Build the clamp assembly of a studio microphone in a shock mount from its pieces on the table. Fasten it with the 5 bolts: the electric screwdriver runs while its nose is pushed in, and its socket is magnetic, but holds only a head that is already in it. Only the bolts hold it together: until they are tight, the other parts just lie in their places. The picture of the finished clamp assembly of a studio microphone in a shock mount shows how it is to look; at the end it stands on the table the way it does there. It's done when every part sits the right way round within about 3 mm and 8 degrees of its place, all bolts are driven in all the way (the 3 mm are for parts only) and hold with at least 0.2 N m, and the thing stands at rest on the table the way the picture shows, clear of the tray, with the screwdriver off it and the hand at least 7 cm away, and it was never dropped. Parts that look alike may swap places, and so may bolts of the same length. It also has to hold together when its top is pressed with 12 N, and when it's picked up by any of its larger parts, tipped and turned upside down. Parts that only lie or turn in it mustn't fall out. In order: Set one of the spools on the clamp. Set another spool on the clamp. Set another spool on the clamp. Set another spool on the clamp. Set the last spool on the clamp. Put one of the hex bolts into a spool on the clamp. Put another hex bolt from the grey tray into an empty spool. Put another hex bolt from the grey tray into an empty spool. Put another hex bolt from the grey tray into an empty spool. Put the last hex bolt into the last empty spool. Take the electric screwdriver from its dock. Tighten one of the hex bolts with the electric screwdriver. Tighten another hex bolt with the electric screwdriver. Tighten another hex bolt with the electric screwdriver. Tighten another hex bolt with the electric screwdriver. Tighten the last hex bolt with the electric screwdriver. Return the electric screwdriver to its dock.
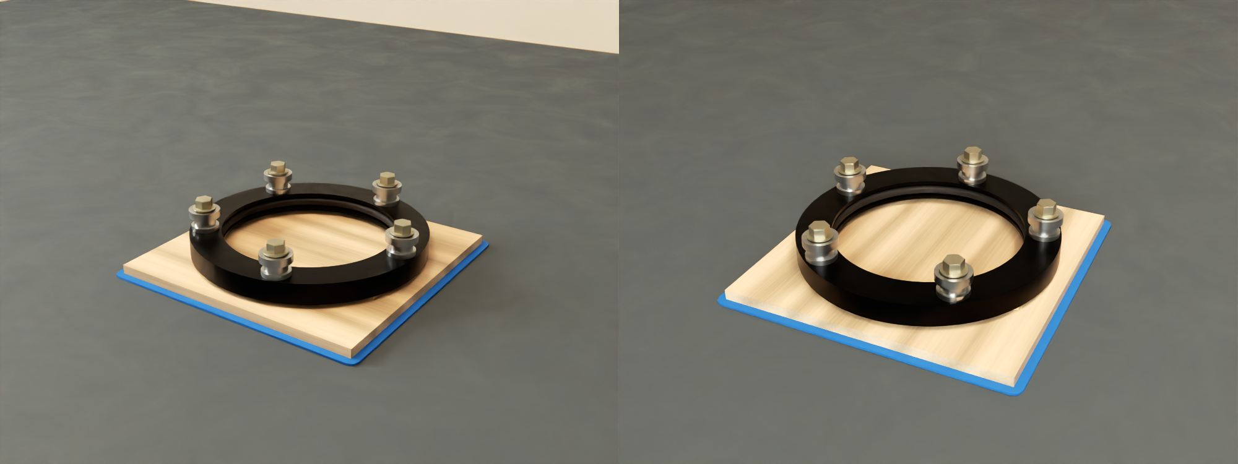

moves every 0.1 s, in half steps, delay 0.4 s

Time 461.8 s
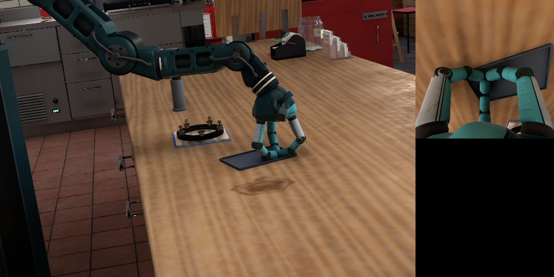C515 R527605592500600500409500542006t500489635i510506636m490506636e446540611

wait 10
Ri498498498
hold
hold
Ri498498499
Ri498498499
Ri498498499
Ri498498499
Ri498498498
Ri498498498
Ri498498499
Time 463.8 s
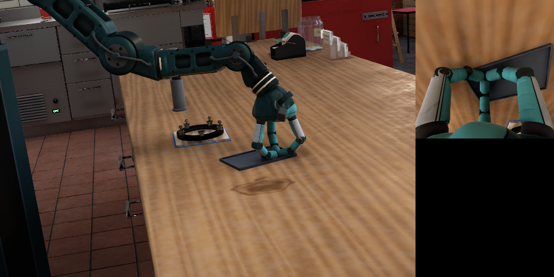C515 R527605592500600500409500542006t500489635i510506636m490506636e446540611

Ri498498499
Ri498498499
Ri498498498
Ri498498498
Ri498498499
Ri498498499
Ri498498499
Ri498498499m501498499
Ri498498498m501498499
Ri498498498m501498499
Ri498498498m501498499
Ri498498499m501498499
Ri498498499m501498499
Ri498498499m501498499
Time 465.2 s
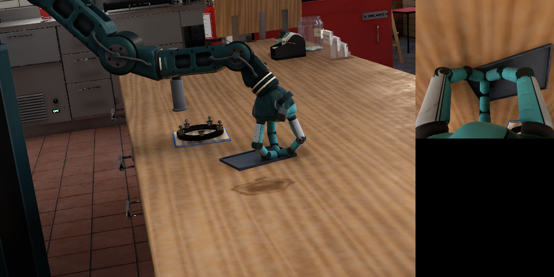C515 R527605592500600500409500542006t500489635i510506636m490506636e446540611

Ri498498499m501498499
Ri498498498m501498499
Ri498497498m501498499
Ri498497499m501498499
Ri498498499m501498499
R498502500i498497499m501498499
R498492500t500501500i498497498m502498499
R498480500500504500500i498497498m502498499
R496472499497526497500i498497498m502498499
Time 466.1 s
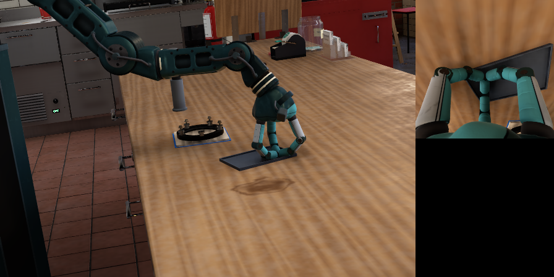C515 R527605592500600500409500542006t500489635i510506636m490506636e446540611

R490472500495550495500i498497498m502498498
R486480501494566491500i498497498m502498498
R484488504495574489500i498497498m501498499
R484494502497578488500i498497498m501498499
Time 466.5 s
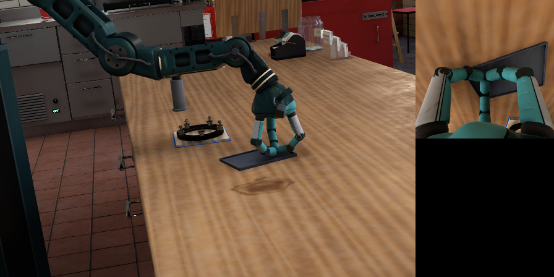C515 R526602592501600500411501545006t500489635i510506636m490506636e445540611

R485494499497578486500i498497498m501498499
R485494499498576484500i498497498m501498499
R484494502500576482500i498497498m501498499
R484494502501576479500t500502499i498497498m501498499
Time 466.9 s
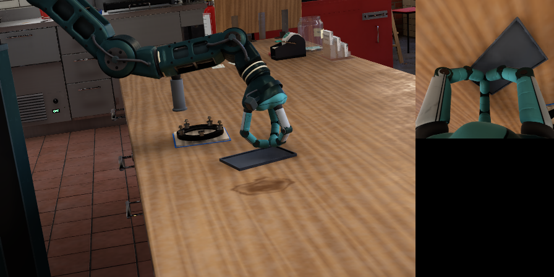C515 R523598593507600495445508583006t500489635i510506636m490506636e444542615

R484494500504574476500i498497498m501498499
R484496502505572472500i498497498m501498499
R484498502507570469500i498497498m501498499
R484498502510568465500i498497498m501498499
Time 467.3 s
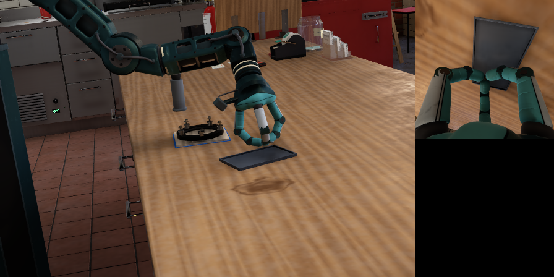C515 R520597592515598488501512599006t500489635i510506636m490506636e445541618

R484496502511566460500i498497498m501498499
R484498500515564459500i498497498m501498499
R485498499519562458500i498497498m501498499
R485498499521562458500i498497498m501498499
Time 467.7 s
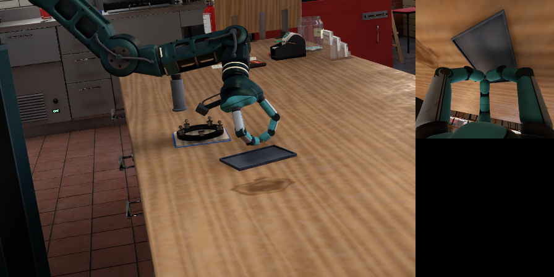C515 R517596592529594481555500584006t500489635i510506636m490506636e444542619

R485500499523562461500i498497498m501498499
R484500500528562462500i498497498m501498499
R486500501532562463500i498497498m501498499
R484500500535562467500i498497498m501498499
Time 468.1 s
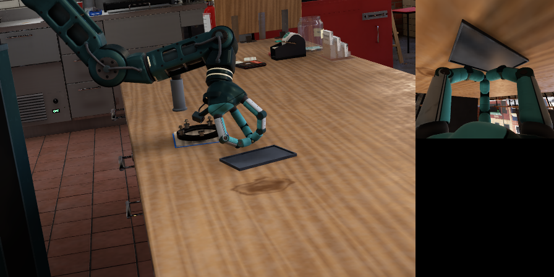C515 R514595593545586474581473552006t500489635i510506636m490506636e437547619

R484500500536562469500i498497498m501498499
R484500500537562474500i498497498m501498499
R485500499540562480500i498497498m501498499
R485502499540564478500i498497498m501498499
